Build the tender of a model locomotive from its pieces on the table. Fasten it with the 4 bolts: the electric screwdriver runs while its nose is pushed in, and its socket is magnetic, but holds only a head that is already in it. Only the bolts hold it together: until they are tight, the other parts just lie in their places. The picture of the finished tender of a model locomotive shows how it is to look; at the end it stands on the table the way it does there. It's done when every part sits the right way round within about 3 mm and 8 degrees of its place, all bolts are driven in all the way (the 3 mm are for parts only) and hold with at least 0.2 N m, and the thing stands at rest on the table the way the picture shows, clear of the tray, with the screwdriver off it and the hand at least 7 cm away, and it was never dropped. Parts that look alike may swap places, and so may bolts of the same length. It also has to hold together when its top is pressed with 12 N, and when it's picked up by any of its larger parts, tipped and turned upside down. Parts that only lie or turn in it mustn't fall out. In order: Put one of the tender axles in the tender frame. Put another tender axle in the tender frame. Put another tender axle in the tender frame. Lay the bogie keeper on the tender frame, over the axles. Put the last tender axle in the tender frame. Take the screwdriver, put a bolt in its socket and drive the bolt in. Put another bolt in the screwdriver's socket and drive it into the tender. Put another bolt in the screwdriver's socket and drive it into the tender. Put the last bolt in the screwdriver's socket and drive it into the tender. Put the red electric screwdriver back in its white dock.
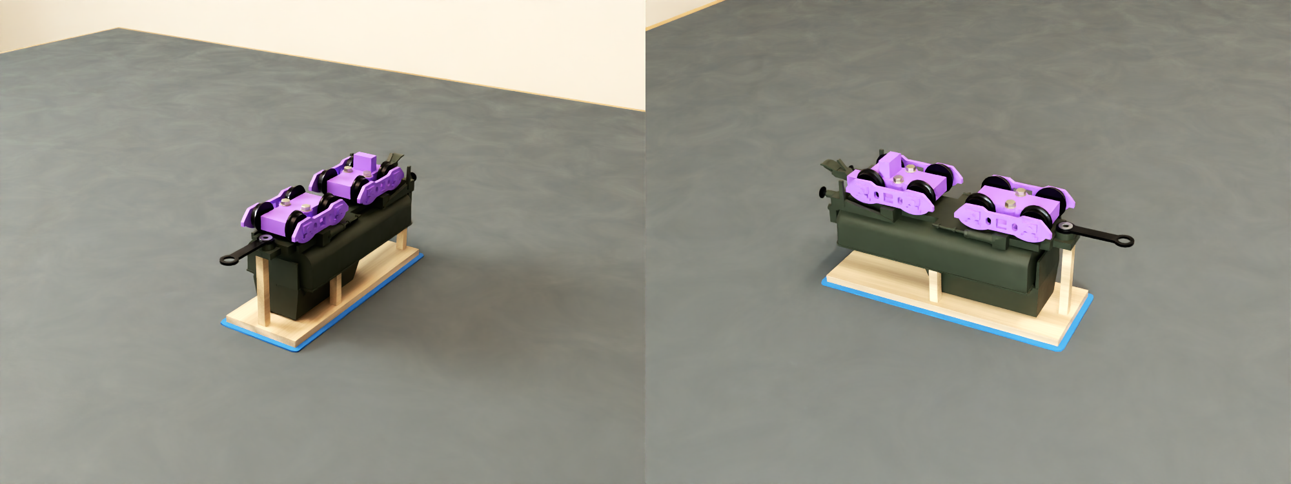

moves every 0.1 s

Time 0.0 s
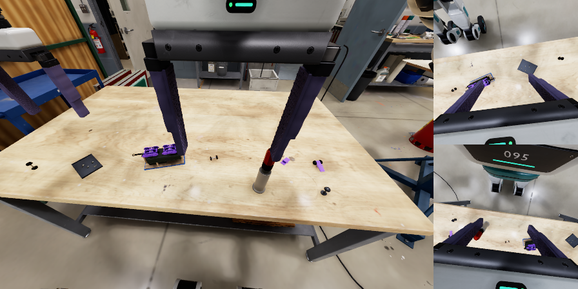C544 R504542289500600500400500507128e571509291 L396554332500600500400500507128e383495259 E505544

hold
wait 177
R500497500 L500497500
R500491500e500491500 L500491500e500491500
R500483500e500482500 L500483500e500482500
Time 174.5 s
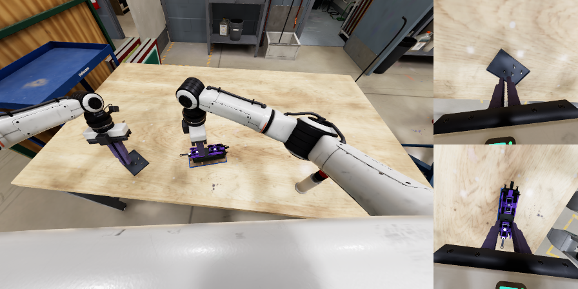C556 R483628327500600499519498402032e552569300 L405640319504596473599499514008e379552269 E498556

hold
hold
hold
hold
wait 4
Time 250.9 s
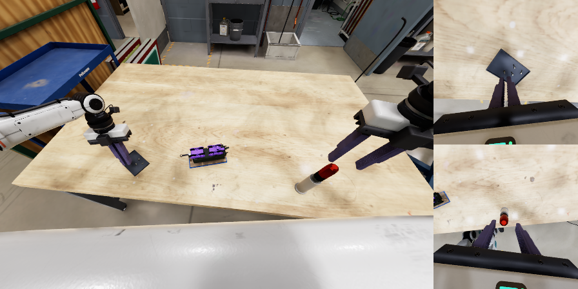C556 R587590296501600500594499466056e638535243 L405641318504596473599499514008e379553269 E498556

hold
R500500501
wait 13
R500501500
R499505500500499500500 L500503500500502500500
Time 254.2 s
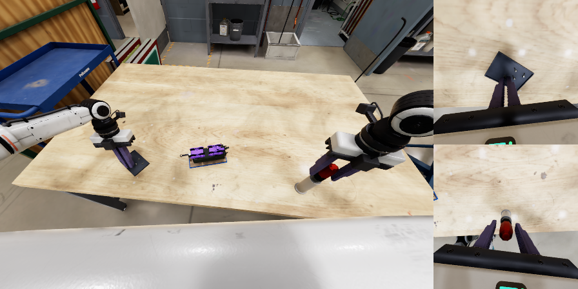C556 R585613296500600500596500471053e638538243 L404647318502596473600500506008e381555270 E498556

R500499500500500500460
R500500500500500500490
R500500500500500500490
R500500500500500500490
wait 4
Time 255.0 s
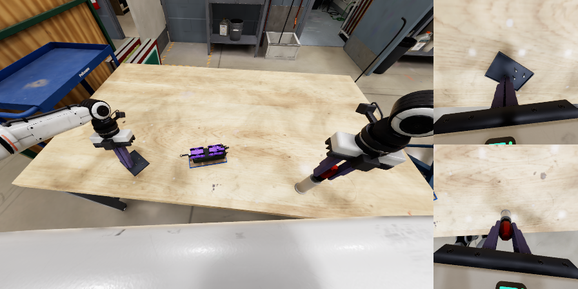C556 R585613296500600500596500471030e638538243 L404647318502596473600500506002e381555270 E498556

hold
hold
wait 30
R500499500 L500500500
R499494500 L500496500
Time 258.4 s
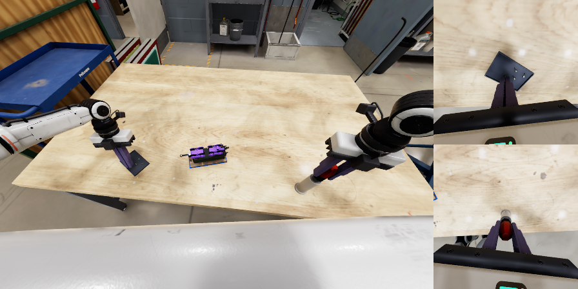C556 R585612296500600500596500471030e638538242 L404647318502596473600500506002e381555270 E498556

R499487500 L502490500
R500477501 L508482499503501499500
R501467500 L517478498506503498500
R501462500 L528479496510505497500
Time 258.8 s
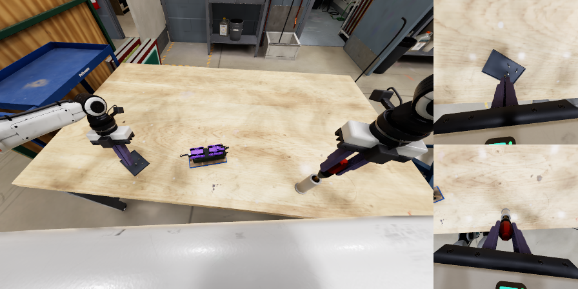C556 R585601296500600500596500471030e638536242 L410639318503598479600498503002e378552267 E498556

R501462500 L538482495513506495500
R500463500 L542483495515507495500
R498464500500501500500 L543484495515507495500
R492472501500505500500 L544484495515507494500e493494491
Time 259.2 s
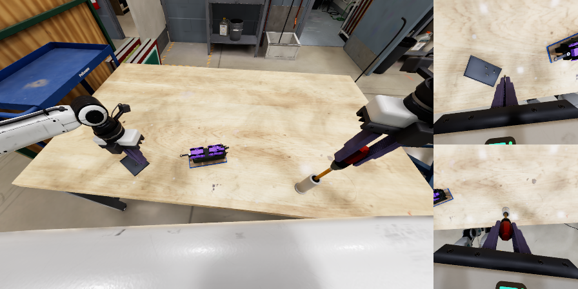C556 R585587296500600500596500471030e637535244 L426632316507600499599493493002e373550260 E498556

R485481503499509500500 L544484496515508494500
R477489505499513500500e493501530 L544484497515508494500
R470495506500517500500 L543484497515507494500
R467498506501518500500 L542485495515507495500
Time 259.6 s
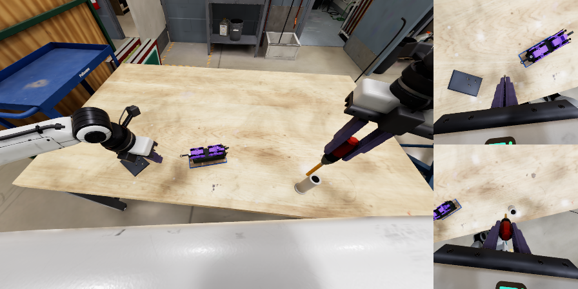C556 R574582298500600500587500450030e634537257 L447625315517596523597488478002e372549259 E498556

R467499506500518500500 L539487495516507495500
R467497506500519500500e483499535 L531492496516507494500
R468496505500519500500 L523498497515508494500e496510490
R468497505500518500500e482491529 L517502498515508495500
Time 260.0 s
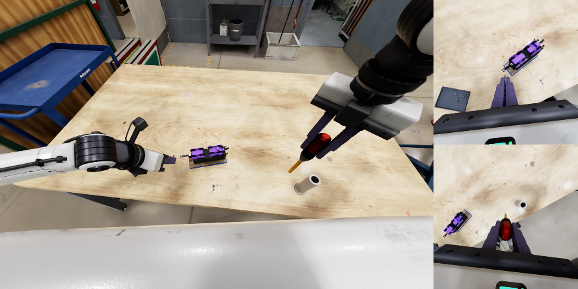C556 R559581300501600500570499428030e626538273 L460622313527586542593488464002e372552257 E498556

R469497506500518500500e482484526 L515504498516507495500e494514484
R468496506501519501500 L515503498516507494500
R467498504500519501500e479487523 L514505497516507495500
R467497505500518501500 L514503498516508495500e497511484
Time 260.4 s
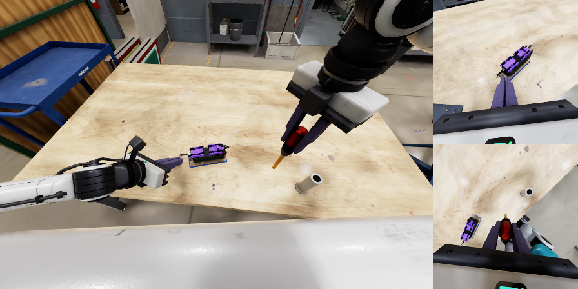C556 R545578302501600500547499412030e617529284 L466622312539572558587492452002e370556250 E498556

R468497506500518500500 L514504497516507495500
R468496506500518500500 L514504497516507495500
R468497505500519500500 L514504497515507495500
R468497505501519501500 L511499498513506496500
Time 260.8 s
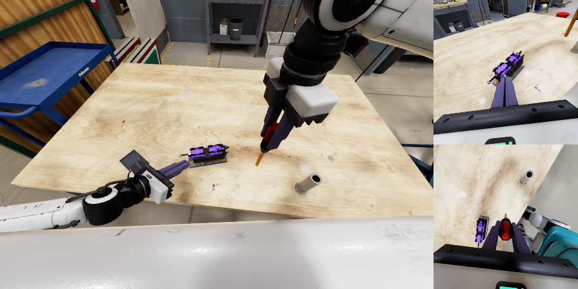C556 R533578304501600499524499403030e605526294 L472624311549557567582497443002e371563244 E498556

R468497505501518501500 L508494498509505497500
R468497505500518500500 L505492499505503499500
R468497505500518500500 L501493500
R469497505500518501500 L500495500
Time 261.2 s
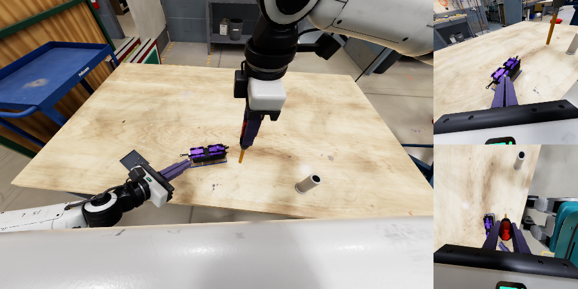C556 R517577306501600499493499400030e592524301 L474621310553549569579500439002e371564242 E498556

R470497505500519501500
R470497505500519500500
R468497506501518500500e470491507
R468497506501518500500
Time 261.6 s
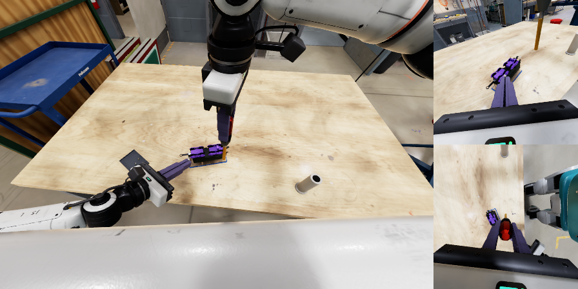C556 R503576309501600499465500406030e579520304 L474621310553550569579500439002e370563242 E498556

R469497505500518501500
R469498505500518501500
R469499505501518500500
R468498505501518500500
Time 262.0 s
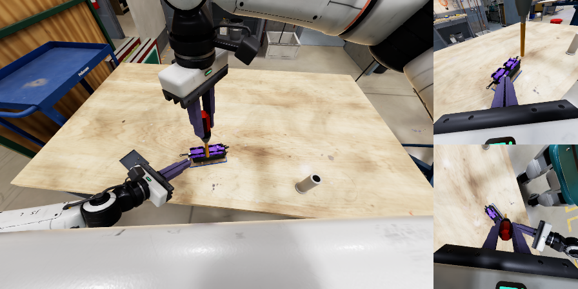C556 R490575311501600499441500419030e565518306 L474621310553550569579500439002e370563242 E498556

R468497505500518501500 L500500500
R469497505500518501500e471493498
R471499505501517500500
R478504504501513500500
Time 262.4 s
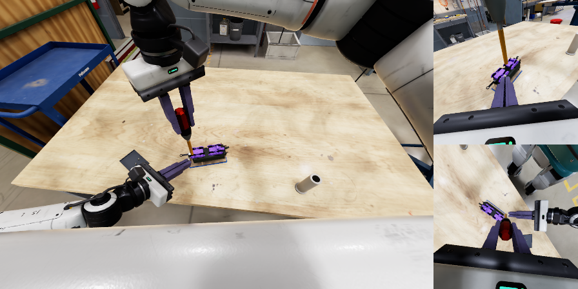C556 R477576313501600499422500438030e552517305 L474621310553549569579500439002e370564242 E498556

R485509503500508501500
R492510502500504501500
R498509500
R500505499
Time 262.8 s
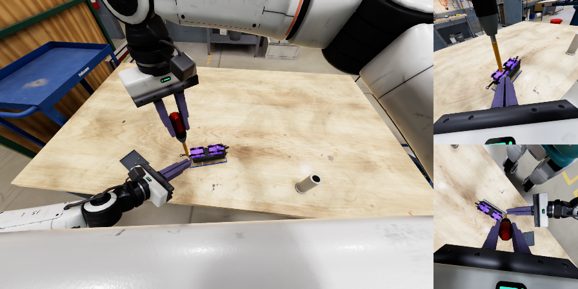C556 R474579313500600499419500442030e548519305 L474621310553550569579500439002e370564242 E498556

hold
hold
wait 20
R501500498
R501502497
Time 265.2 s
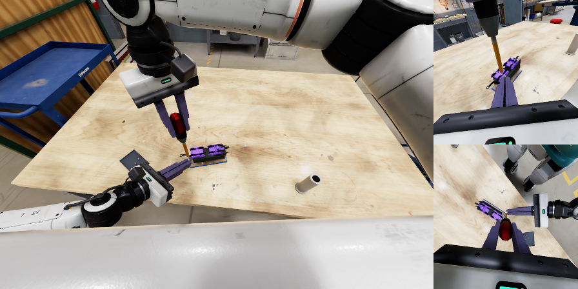C556 R474580313500600499419500442030e548519305 L474621310553549569579500439002e370564242 E498556

R501503496
R501503495
R501502496
R500502498
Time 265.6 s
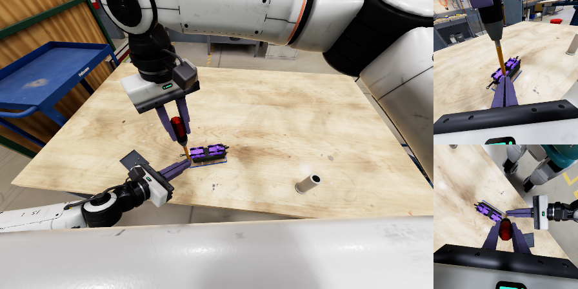C556 R474581312500600499419500442030e549520305 L474621310553549569579500439002e370564242 E498556

R500503500500503500500
R500502500500506500500
R500501500500509500500
R500500499500510500500
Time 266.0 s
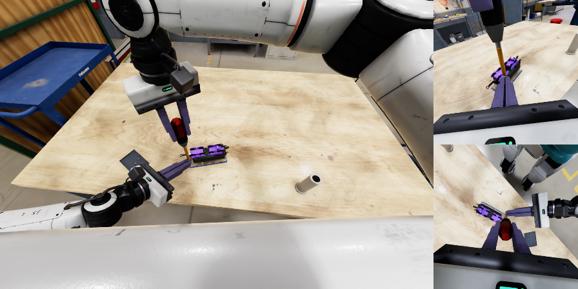C556 R474583312500600499414500449030e549520305 L474622310553550569579500439002e370564242 E498556

R499500499500511500500 L500498500501500499500
R499500499500511500500
R500500499500510500500
R501500500500509500500e502496499
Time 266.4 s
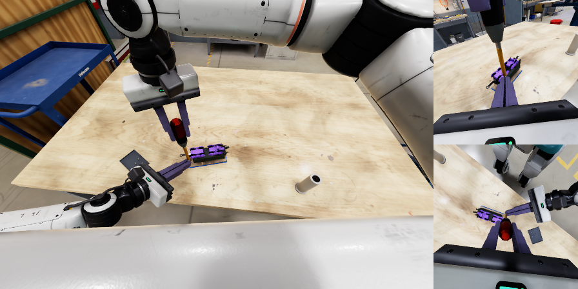C556 R474582311500600499408500462030e549520305 L474621310553549569579500439002e370564242 E498556

hold
R501500501500500500500
R500500500500493500500 L500499500
R500500500500487500500
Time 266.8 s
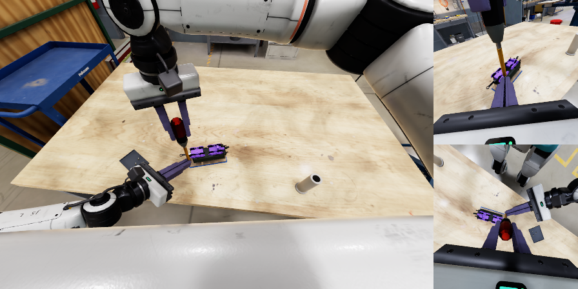C556 R474582311500600499407499463030e549519305 L474621310553549569579500439002e370563242 E498556

R500501500500484500500
R500501499500483500500
R500500500500482499500
R500500500500482499500
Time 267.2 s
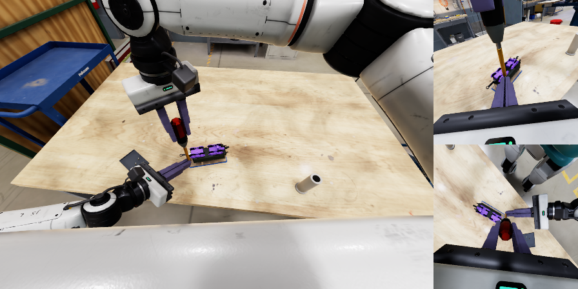C556 R474582311500600499417499444030e549520305 L474621310553549569579500439001e370563242 E498556

R500500500500483500500
R500501499500483500500
R500500499500482500500e500499500
R500500500500482500500
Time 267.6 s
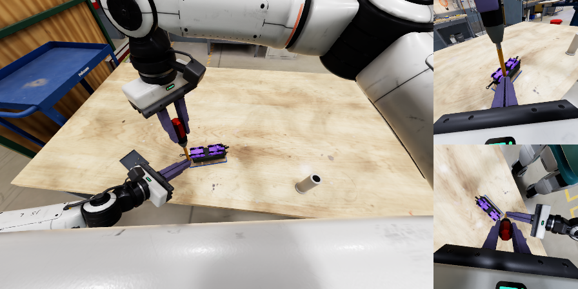C556 R474582311500600499438500422030e549521306 L474621310553549569579500439001e370564242 E498556

R500500500500483500500
R500500500500483500500
R500500500500483500500
R500500500500483500500
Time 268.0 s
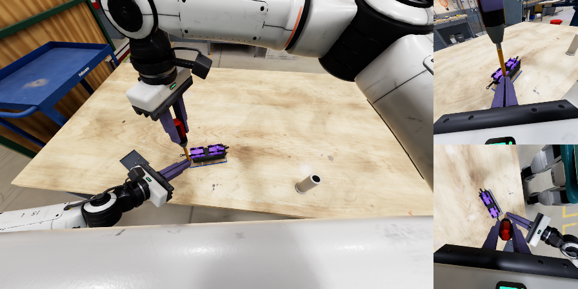C556 R474583311500600499460500408030e549522306 L474621310553549569579500439002e370564242 E498556

R500500500500482500500
R500499499500483500500
R500499500500487500500
R500499500500493500500
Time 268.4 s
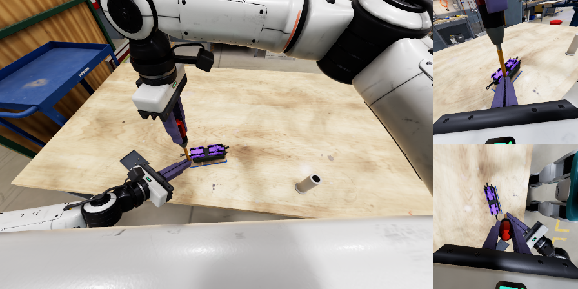C556 R474583311501600500484500401030e549523306 L474621310553549569579500439002e370564242 E498556

R500499500500500500500
R500500500500506500500
R500500500500506500500
R500500500500504500500
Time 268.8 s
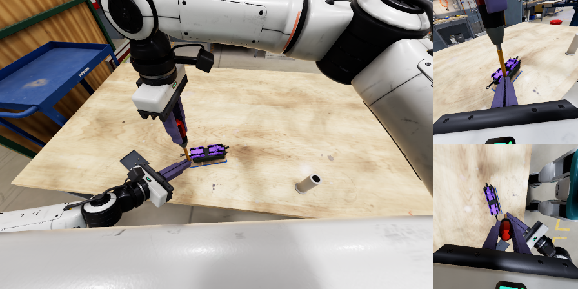C556 R474583311500600499480499402030e549523306 L474621310553549569579500439002e370564242 E498556

hold
hold
Re500496499
hold
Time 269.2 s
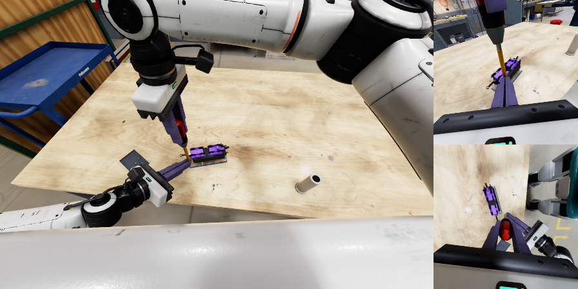C556 R474583311500600499478500402030e549522306 L474621310553549569579500439002e370564242 E498556

hold
hold
hold
R500500499
hold
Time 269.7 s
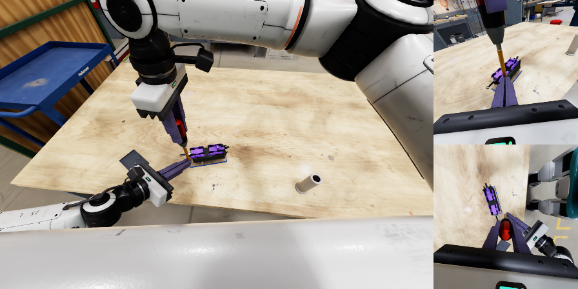C556 R474583311501600500478500402030e549521306 L474621310553549569579500439002e370563242 E498556

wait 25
L500500500500500500514
L500500500500500500508
hold
hold
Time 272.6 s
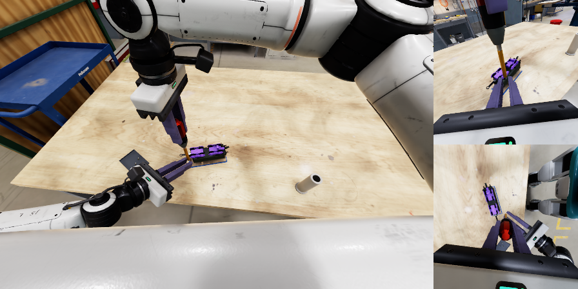C556 R474583311501600500478500402030e549522306 L474621310553549569579500439015e370563242 E498556

hold
hold
L499500499
L496498496
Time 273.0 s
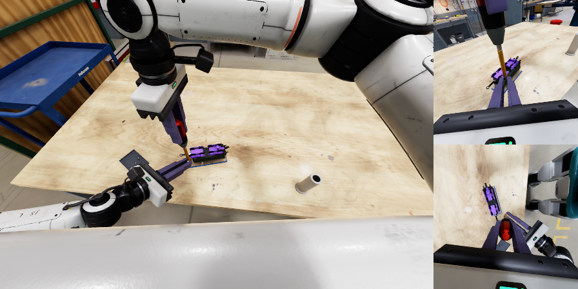C556 R474583311501600499478499402030e549522306 L474621310553549569579500439010e370563242 E498556

R501499501 L492495492
R504499503 L484493492499499501500
R508500507 L477493496497498502500
R514501513 L470494510495497503500
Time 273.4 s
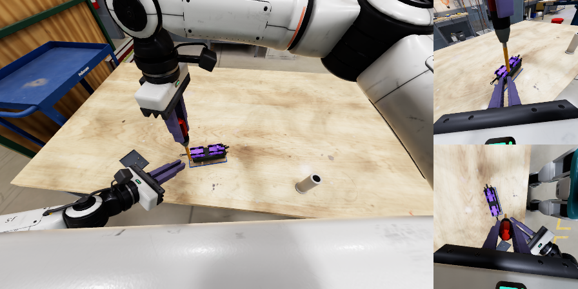C556 R476583312500600500478500402030e550522306 L467618308551551569580500440010e367556237 E498556

R520502517 L465497523493496503500
R525502520 L462499530492495504500
R527502522 L462501531492494505500
R527501523 L461502528491494505500
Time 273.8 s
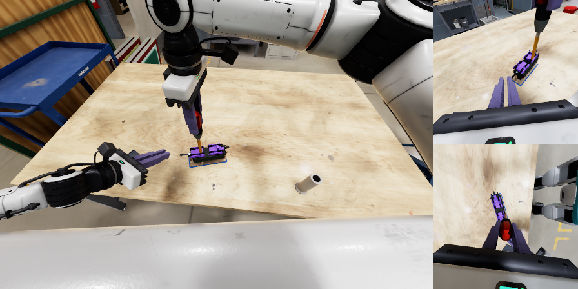C556 R484584320500600499478499402030e559524307 L453617317545560566584498445010e365547235 E498556

R526502523 L460505523489493505500
R523504521 L459510516487492506500
R519506517e513501499 L459514510486492507500
R512508511 L461517502486492507500e501495505
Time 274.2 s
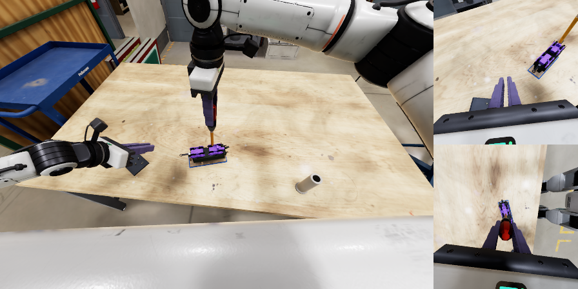C556 R495586329500600499478499402030e567525307 L435620326532574559589497455010e364543237 E498556

R506509506 L464519493486491507500
R502509502 L469522481487491507500
R500507501 L474525474488492507500
L481524477491494506500
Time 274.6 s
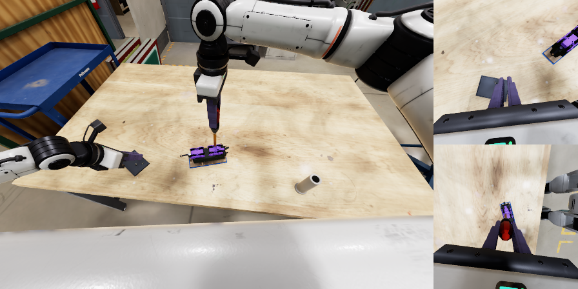C556 R497591332500600499478499402030e568527307 L421631321518587546594498467010e364543236 E498556

L489522484494496504500
L495518492
L498511498
L500505500499500500500
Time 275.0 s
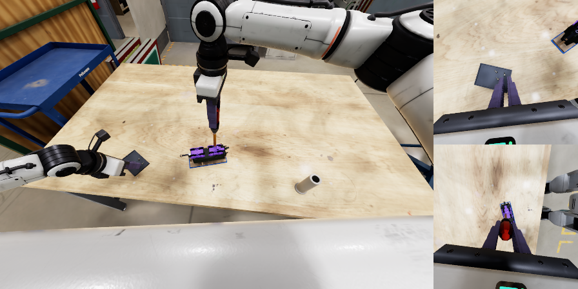C556 R497591332500600499478500402030e568527307 L416640316512591540596500472010e365545237 E498556

hold
hold
hold
hold
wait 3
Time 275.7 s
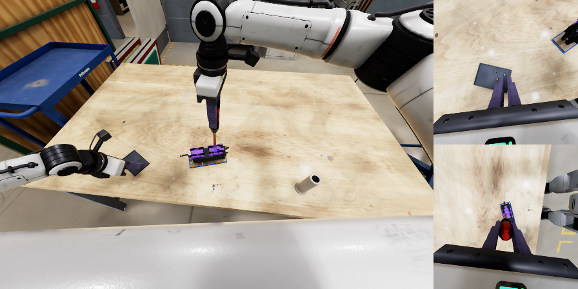C556 R497591332500600499478500402030e568527307 L417640316512591539596500472010e365545238 E498556

hold
hold
hold
hold
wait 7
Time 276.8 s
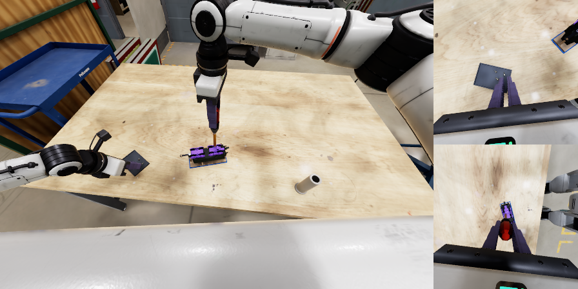C556 R497591332500600499478500402030e568527307 L417640316512591539596500472010e365545238 E498556

hold
hold
hold
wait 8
L500501502
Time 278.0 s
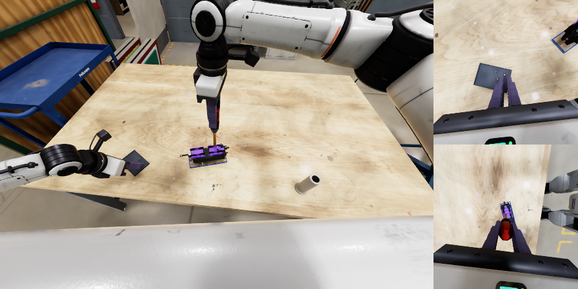C556 R497591332500600499478500402030e568527307 L416640316512591539596500472010e365545238 E498556

R500500499 L501502505
R500501499 L502504511500499500500
R500502500 L503507516
R500503500 L504508517500498500500
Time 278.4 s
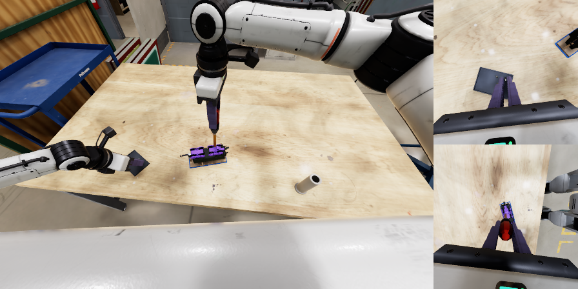C556 R497592332501600499478500402030e568528307 L418642321511592539596500473010e366547242 E498556

R500503500 L504508516
R500502500 L503508511e504504513
L501508506
L500505503501499500500
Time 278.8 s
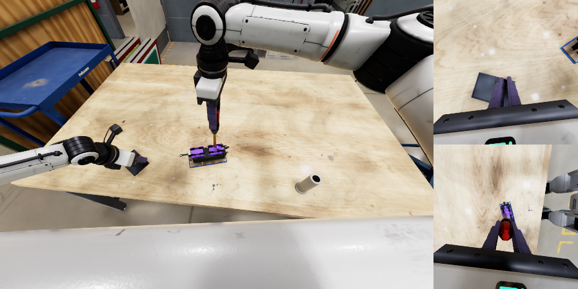C556 R497593332501600499478499402030e568528307 L418645325511592539597500474010e368549247 E498556

R499499500 L500504500
R499501500
hold
hold
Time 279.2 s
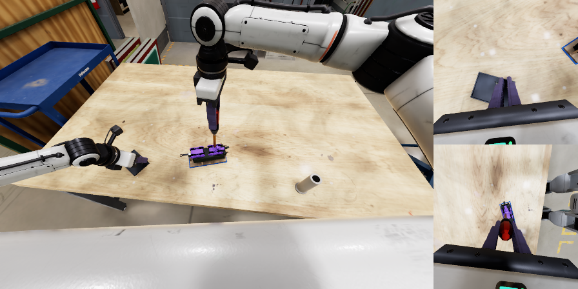C556 R497593332501600499478499402030e568528307 L418646325510591540597500475010e368550248 E498556

L500501500500500500490
hold
hold
hold
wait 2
